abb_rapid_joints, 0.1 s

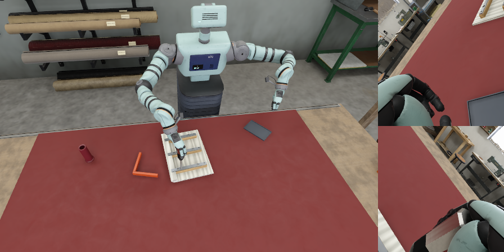R joints 81 48 -43 63 93 -78 29, 711 -214 188, -1 7 -100, 94 35 2, 25, tips 5 20 103, 19 58 105, 3 58 105. L joints 20 83 2 121 99 -78 41, 470 342 171, 0 0 -100, -94 34 0, 2, tips 15 -29 91, 15 -51 91, 6 -36 63. Torso joints 178. Base. Camera 1252 -260 981, -66 10 -75, 14 99 1
T_ROB_R: MoveAbsJ [80.9,47.8,-42.8,62.5,93.2,-78.1,29.2], vmax, fine, tool0;
T_ROB_R: g_MoveTo 25.2;
T_ROB_R: Set_thumb [4.9,20.3,103.4];
T_ROB_R: Set_index [18.9,58.5,105.3];
T_ROB_R: Set_middle [2.8,57.7,105.0];
T_ROB_L: MoveAbsJ [20.1,83.0,1.9,121.4,99.4,-78.2,40.9], vmax, fine, tool0;
T_ROB_L: g_MoveTo 1.8;
T_ROB_L: Set_thumb [14.8,-29.0,90.8];
T_ROB_L: Set_index [15.4,-50.6,91.5];
T_ROB_L: Set_middle [5.6,-36.1,62.8];
Set_torso [177.7];
Set_base [0.0,0.0,0.0];

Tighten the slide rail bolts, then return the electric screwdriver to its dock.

T_ROB_R: MoveAbsJ [80.7,47.5,-43.0,61.9,93.6,-78.4,29.1], vmax, fine, tool0;
T_ROB_R: g_MoveTo 10.2;
T_ROB_R: Set_thumb [13.9,42.3,96.9];
T_ROB_R: Set_index [17.0,42.4,100.2];
T_ROB_R: Set_middle [3.8,49.7,102.0];
T_ROB_L: MoveAbsJ [20.5,83.1,1.7,121.3,99.6,-78.3,41.0], vmax, fine, tool0;
T_ROB_L: g_MoveTo 2.0;
T_ROB_L: Set_thumb [14.8,-28.8,90.9];
T_ROB_L: Set_index [15.4,-50.7,91.6];
T_ROB_L: Set_middle [5.6,-36.1,62.9];
